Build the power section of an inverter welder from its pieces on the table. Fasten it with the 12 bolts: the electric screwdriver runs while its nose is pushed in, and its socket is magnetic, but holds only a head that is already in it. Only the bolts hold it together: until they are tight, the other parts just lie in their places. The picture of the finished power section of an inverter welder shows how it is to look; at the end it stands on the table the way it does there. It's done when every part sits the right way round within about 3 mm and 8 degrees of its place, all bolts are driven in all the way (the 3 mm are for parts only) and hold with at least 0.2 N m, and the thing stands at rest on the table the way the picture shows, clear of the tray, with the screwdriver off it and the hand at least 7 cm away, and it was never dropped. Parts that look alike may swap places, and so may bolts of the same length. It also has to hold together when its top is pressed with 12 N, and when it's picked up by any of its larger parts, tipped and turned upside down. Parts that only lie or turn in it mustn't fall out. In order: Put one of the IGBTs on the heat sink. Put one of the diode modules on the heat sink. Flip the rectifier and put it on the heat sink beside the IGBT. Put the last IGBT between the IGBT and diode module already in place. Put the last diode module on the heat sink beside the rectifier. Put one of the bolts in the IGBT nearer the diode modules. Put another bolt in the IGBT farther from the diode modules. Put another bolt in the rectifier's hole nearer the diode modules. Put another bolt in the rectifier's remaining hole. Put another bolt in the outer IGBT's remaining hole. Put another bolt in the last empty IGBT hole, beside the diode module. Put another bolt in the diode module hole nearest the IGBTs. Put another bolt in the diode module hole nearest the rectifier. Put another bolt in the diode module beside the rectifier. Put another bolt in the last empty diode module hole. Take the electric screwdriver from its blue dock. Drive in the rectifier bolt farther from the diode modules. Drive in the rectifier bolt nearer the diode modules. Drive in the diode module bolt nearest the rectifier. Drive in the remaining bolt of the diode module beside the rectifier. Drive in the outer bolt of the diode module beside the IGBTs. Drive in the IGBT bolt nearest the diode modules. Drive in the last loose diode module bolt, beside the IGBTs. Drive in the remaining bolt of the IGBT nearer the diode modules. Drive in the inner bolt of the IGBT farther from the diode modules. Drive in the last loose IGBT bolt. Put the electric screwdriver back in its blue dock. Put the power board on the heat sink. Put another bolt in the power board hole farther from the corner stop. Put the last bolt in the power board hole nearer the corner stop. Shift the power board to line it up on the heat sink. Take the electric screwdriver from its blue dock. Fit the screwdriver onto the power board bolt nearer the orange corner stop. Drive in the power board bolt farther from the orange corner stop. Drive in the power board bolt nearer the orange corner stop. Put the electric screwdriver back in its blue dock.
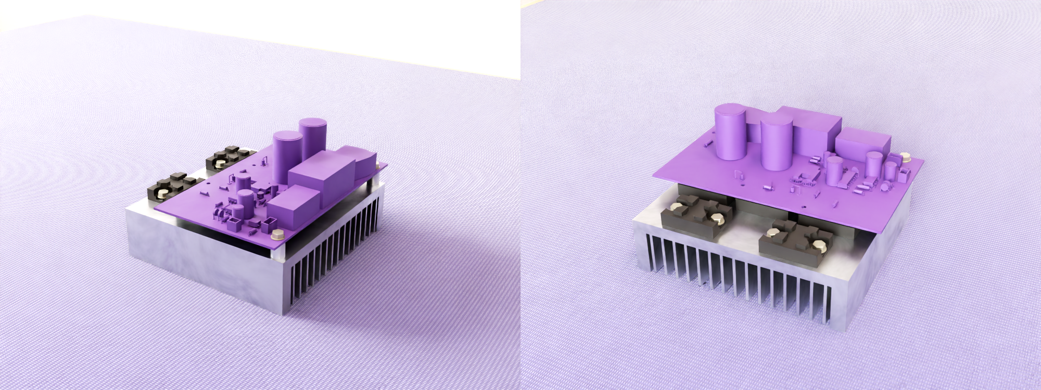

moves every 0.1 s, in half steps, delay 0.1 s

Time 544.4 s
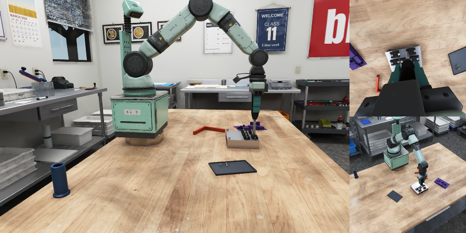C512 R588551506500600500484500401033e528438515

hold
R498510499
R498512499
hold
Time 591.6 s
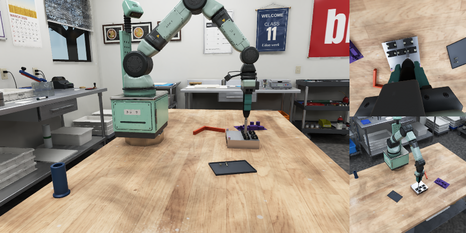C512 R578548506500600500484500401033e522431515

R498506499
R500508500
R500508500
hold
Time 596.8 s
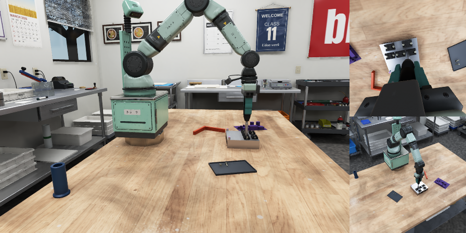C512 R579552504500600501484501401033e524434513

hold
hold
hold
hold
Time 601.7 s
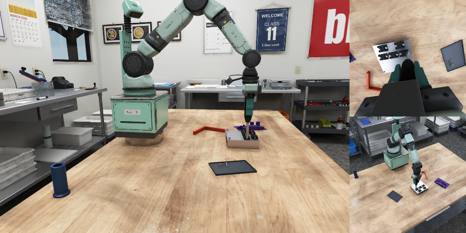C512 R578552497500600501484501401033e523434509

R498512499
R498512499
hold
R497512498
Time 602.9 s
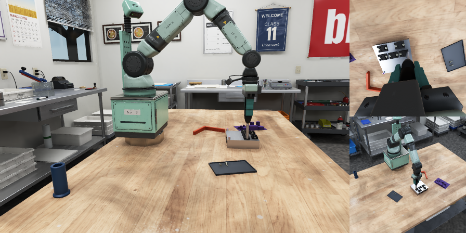C512 R578552497500600501484501401033e523434509

hold
hold
hold
hold
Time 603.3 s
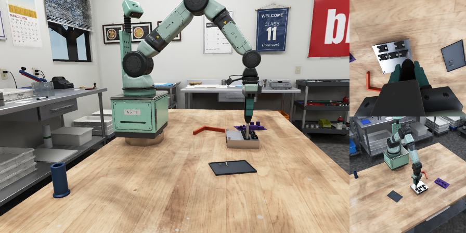C512 R578552497500600501484501401033e523434509

hold
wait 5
R497508498
R497502498
R497490498
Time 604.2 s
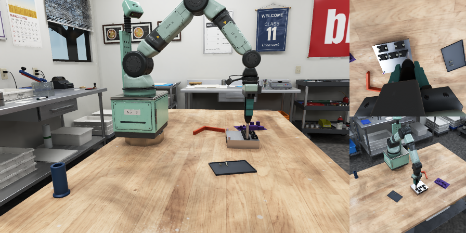C512 R578552497500600501484501401033e523434509

R497478498
R488468493497502501500
R473458487499506502500
R455466478500508500500
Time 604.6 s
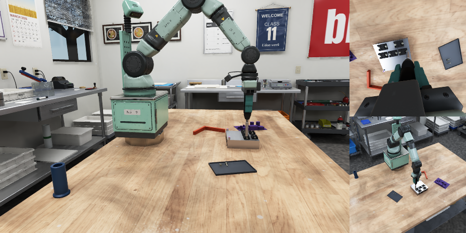C512 R576547496500600500483500401033e521431509

R436474467500512500500
R417480459499516502500
R405484452499518502500
R403484448502518501500
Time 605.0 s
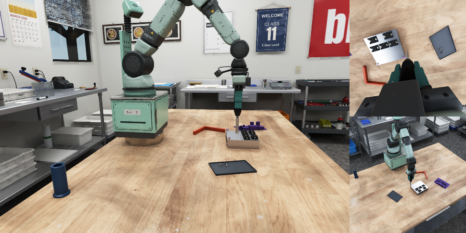C512 R562542489500600499474499403033e512424508

R400484445500518500500
R402484446500518500500
R402486446500518500500
R406486443502518501500
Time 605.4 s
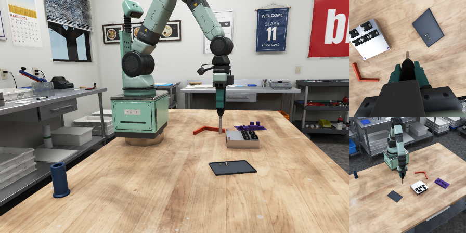C512 R544540479500600500463500407033e500417504

R404488442499518502500
R408488440499518502500
R405490436499518502500
R408490435500518500500
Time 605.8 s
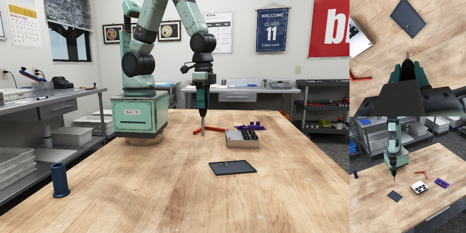C512 R522537465500600500450500413033e489413500

R408488435500518500500
R410490436500520500500
R410492436499520502500
R408492442499518502500
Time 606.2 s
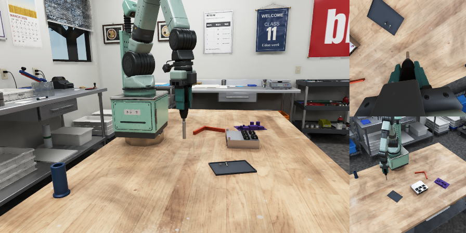C512 R504536452500600500439500421033e481411496

R402490450500518500500
R398490460500518500500
R394490464500518500500
R394492464499518502500
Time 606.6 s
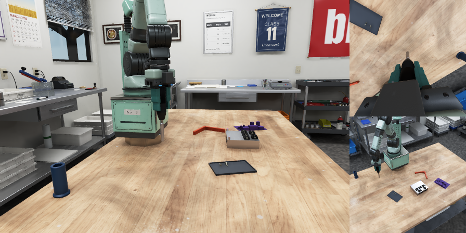C512 R484534442500600500430500429033e474411492

R396492461499518502500
R397494459500518500500
R397494454500518500500
R398496453500518500500
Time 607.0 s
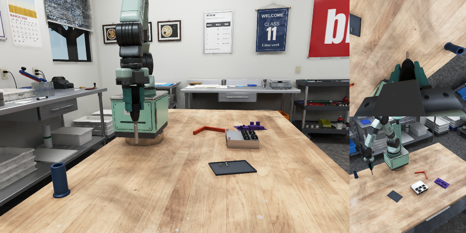C512 R463533434500600500421500438033e467412488

R397496450500520500500
R397496447499520502500
R402494446499518502500
R399494446500518500500
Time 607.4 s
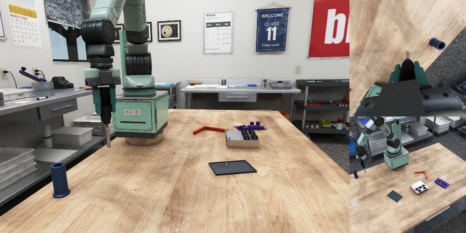C512 R442532424500600500414500450033e461415480

R401496447500518500500
R405502448499518502500
R412506449499516502500
R423512458500514500500
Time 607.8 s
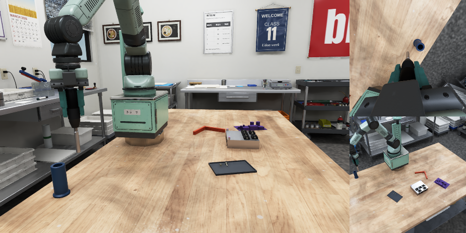C512 R425532414500600500409500460033e454421470

R441522470500512500500
R464532482
R483538490
R495542497
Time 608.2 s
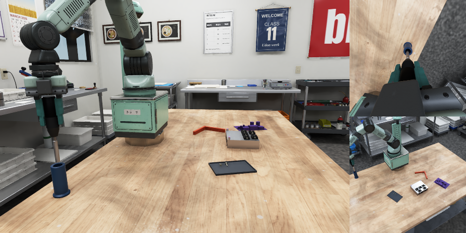C512 R412536407500600500406500467033e447428462

R498544499
R500548500500502500500
R500552500
R499552502
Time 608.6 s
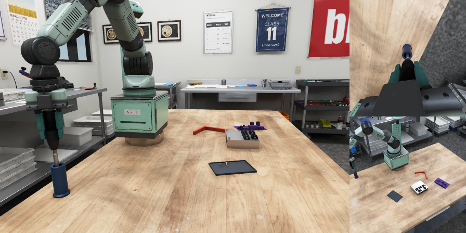C512 R411547407500600500405500468033e446433458

R499548502
R500538500
R500530500
R500522500
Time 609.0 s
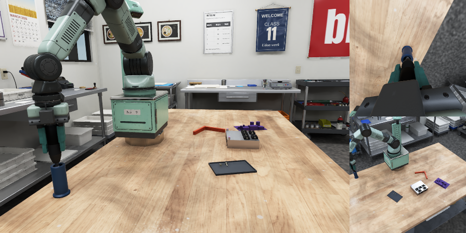C512 R411557407500600500405500468033e444438453

R500516500
R500512500
R500510500
R498508499
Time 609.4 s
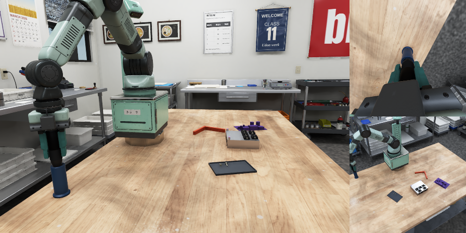C512 R411560407500600500405500468033e443441452

R498506499
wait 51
R497504498499500502517
hold
hold
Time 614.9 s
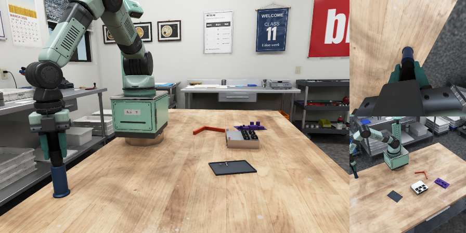C512 R412561407500600501405501468033e443441451

hold
hold
R502496501
R502488501
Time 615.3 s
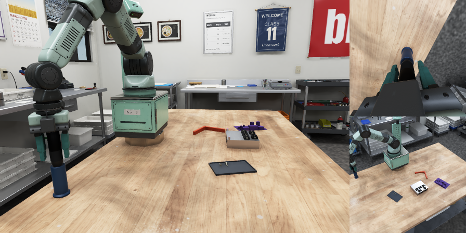C512 R411561407500600500405500468050e442442451

R502476501
R502466501
R500456500
R498446499
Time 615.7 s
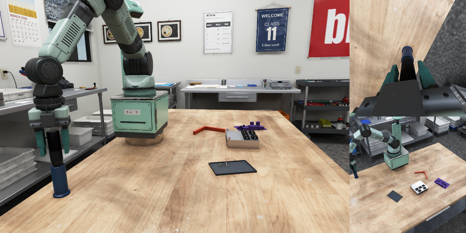C512 R411558407500600500405500468050e444439453

R497442501
R500442500
R503442499
R504444500500498500500
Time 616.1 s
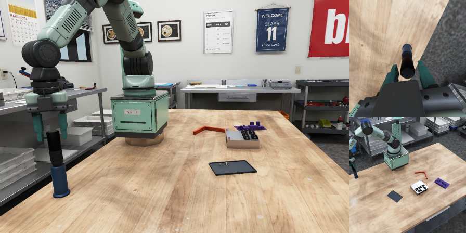C512 R411546407500600500405500468050e445433458

R514454508
R527462518500496500485
R547476530500494500500
R566490538500490500500
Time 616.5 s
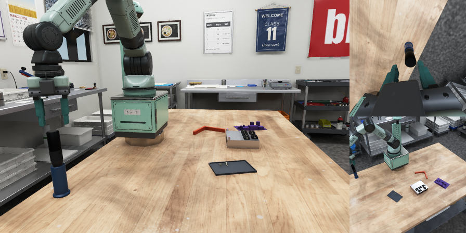C512 R414536409500600500406499467050e448427464

R583500548500488500500
R593506551500488500500
R598508554501488498500
R599510557501486498500
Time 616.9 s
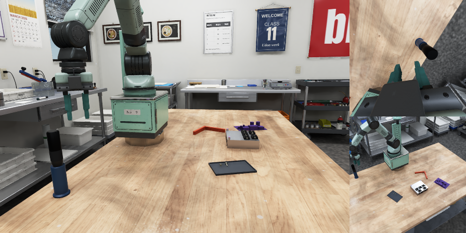C512 R429535418499600499408499460035e455420472

R594508557500486500500
R591508555500486500500
R597510552500486500500
R599512545502486501500
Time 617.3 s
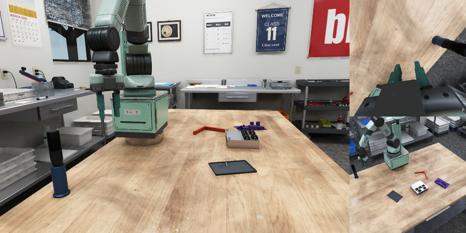C512 R449537429500600499413499451035e463415480

R604514537503482499500
R607514532501480498500
R609514528501480498500
R606516529500480500500
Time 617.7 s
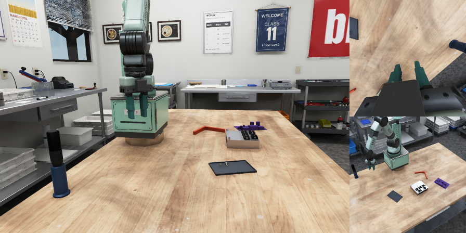C512 R470540438500600500420500441035e471414484

R604518532500480500500
R596520537500480500500
R594520545501478498500
R593520551501478498500
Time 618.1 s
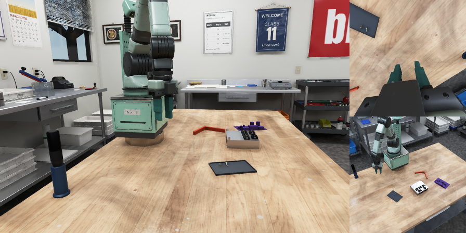C512 R491543444499600500429499430035e480415486

R592520558500480500500
R588520560498480499500
R585520565499480497500
R583522569501478498500
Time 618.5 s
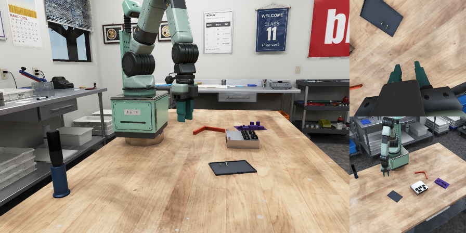C512 R509547456499600500440499420035e490417490

R576522572502480501500
R574520580500478500500
R569520581500480500500
R567520580501480498500
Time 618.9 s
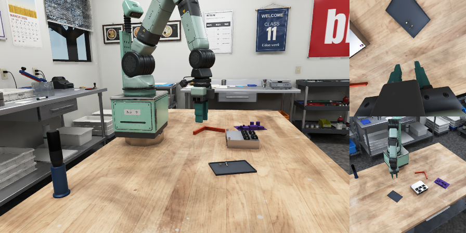C512 R523551469499600500451500413035e500420496

R572518579501480498500
R575516578500482500500
R581514572500484500500
R585516568500486500500
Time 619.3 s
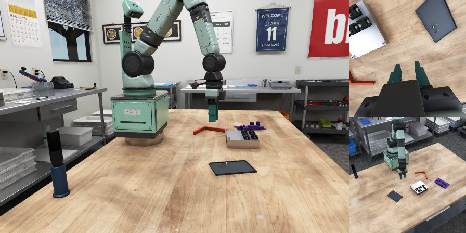C512 R540555487500600500465500406035e510423505

R587516564501488498500
R588516563501488498500
R588514560501486498500
R588514560500486500500
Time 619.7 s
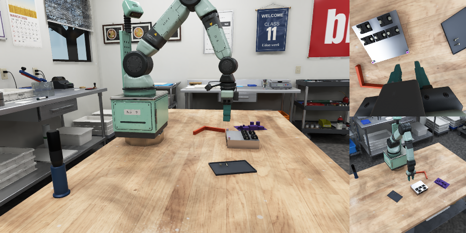C512 R555558499500600500473500404035e519429514

R589514565500486500500
R585512565500488500500
R579512571501488498500
R573512577501488498500
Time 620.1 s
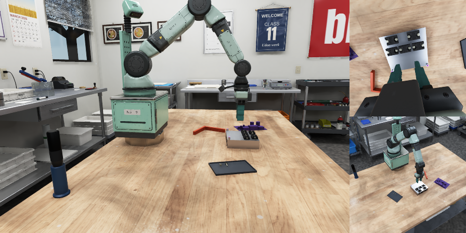C512 R575561514499600500483500401035e528437522

R563514583500490500500
R555516592500490500500
R550516594499490497500
R551516596501490498500
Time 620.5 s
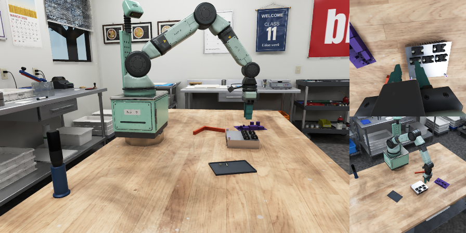C512 R587564529499600500490500401035e533446532

R552514595500490500500
R551512599500490500500
R550512601501488498500
R551514599501488498500
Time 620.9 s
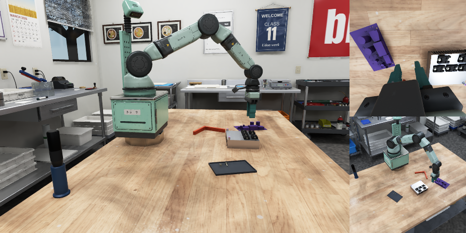C512 R599567551500600500498500400035e537455543

R550516594500490500500
R547518587500492500500
R536520569501494498500
R526522554501494498500
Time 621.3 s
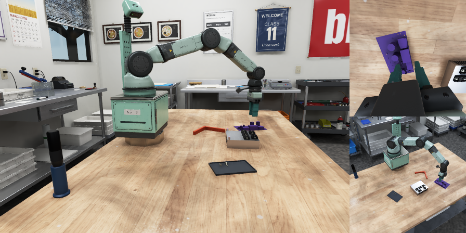C512 R608570570499600500505500400035e541470552

R517518531
R510516515
R504510505
hold
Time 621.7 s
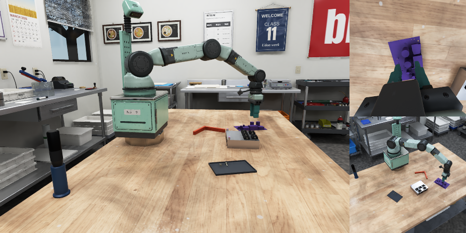C512 R612574578500600500508500400035e542481555

hold
hold
hold
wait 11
R496506500
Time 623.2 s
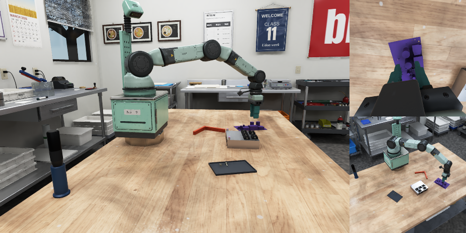C512 R612574578500600500508500400035e542481555

R491512499
R487524499
R485532498
R487534499
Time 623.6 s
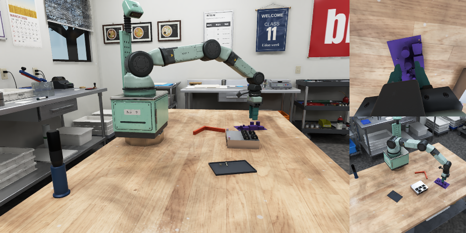C512 R611577578500600500508500400035e542480556

R496528500500502500500
R500520500
R501514498
hold
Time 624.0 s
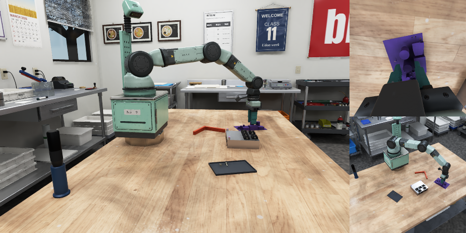C512 R609583577500600500507500400035e542483556

hold
R500500500500500500465
R500500500
hold
hold
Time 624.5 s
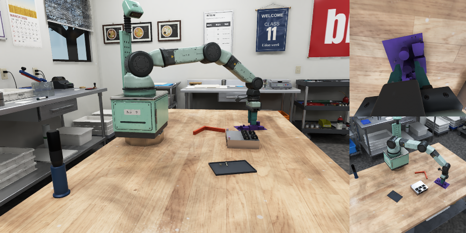C512 R609584577500600500507500400028e542484556

hold
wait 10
R500498500
R500492500
R500482500
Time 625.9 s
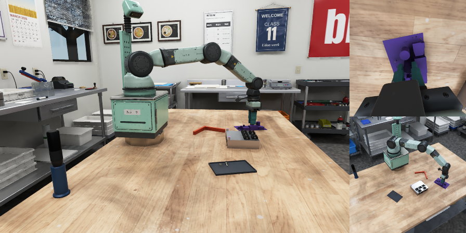C512 R609584577500600500507500400021e542484556

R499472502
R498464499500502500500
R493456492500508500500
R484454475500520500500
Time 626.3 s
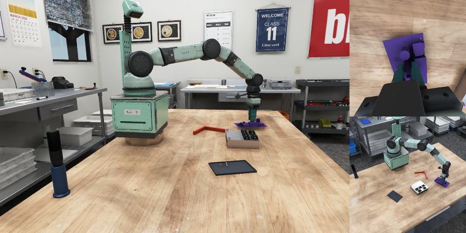C512 R609579577500600500506500400021e541480556

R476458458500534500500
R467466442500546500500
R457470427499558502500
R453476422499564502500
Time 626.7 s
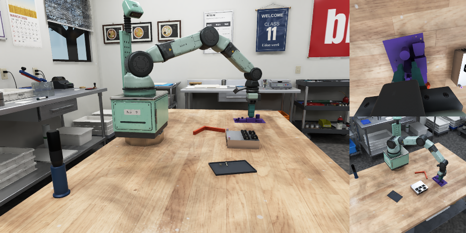C512 R605571569501600500484500401021e539466553

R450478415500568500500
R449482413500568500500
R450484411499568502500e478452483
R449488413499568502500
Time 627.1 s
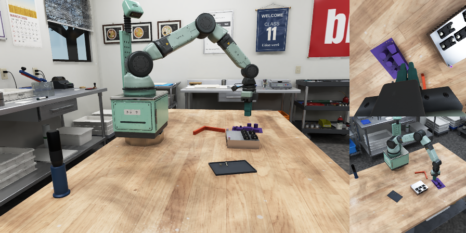C512 R593566550501600500437501423000e534452548

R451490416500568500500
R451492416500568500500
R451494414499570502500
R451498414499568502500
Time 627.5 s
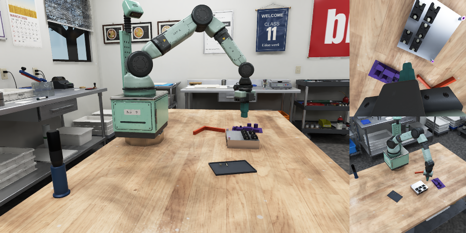C512 R583564533500600500408501462000e530444544

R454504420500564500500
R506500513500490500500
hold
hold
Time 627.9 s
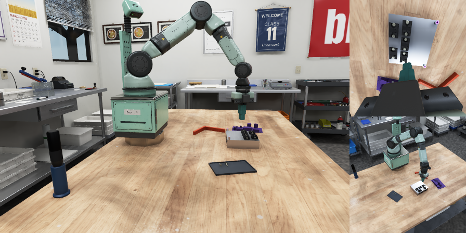C512 R580564527501600501403501477000e530442540

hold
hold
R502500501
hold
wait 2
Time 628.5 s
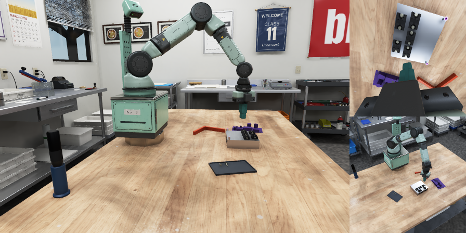C512 R581563528500600500403500474000e530443542

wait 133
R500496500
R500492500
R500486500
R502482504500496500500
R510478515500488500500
